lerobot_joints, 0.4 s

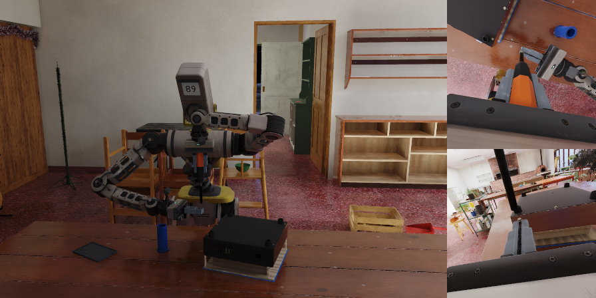R joints 27 49 -72 122 -19 13 -122, 297 31 134, 17 99 0, 99 -17 0, 3. L joints 114 23 -82 116 -62 95 97, 293 36 308, 0 1 -100, 2 -100 -1, 27. Torso joints 371. Base. Camera 1741 262 702, -97 -9 -21, -9 100 -1
{"right_j1.pos": 27.1, "right_j2.pos": 49.4, "right_j3.pos": -72.1, "right_j4.pos": 122.4, "right_j5.pos": -18.9, "right_j6.pos": 12.9, "right_j7.pos": -121.8, "right_grip.pos": 2, "left_j1.pos": 114.4, "left_j2.pos": 23.2, "left_j3.pos": -82.5, "left_j4.pos": 116.3, "left_j5.pos": -62.0, "left_j6.pos": 95.3, "left_j7.pos": 97.0, "left_grip.pos": 25, "t1.pos": 371.0, "forward.pos": 0.0, "left.pos": 0.0, "turn_left.pos": 0.0}

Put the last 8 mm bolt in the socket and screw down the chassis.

{"right_j1.pos": 27.1, "right_j2.pos": 49.4, "right_j3.pos": -72.1, "right_j4.pos": 122.4, "right_j5.pos": -18.9, "right_j6.pos": 12.9, "right_j7.pos": -121.8, "right_grip.pos": 5, "left_j1.pos": 112.8, "left_j2.pos": 23.0, "left_j3.pos": -84.0, "left_j4.pos": 117.4, "left_j5.pos": -64.3, "left_j6.pos": 93.7, "left_j7.pos": 97.5, "left_grip.pos": 7, "t1.pos": 371.1, "forward.pos": -0.2, "left.pos": 0.0, "turn_left.pos": 0.0}
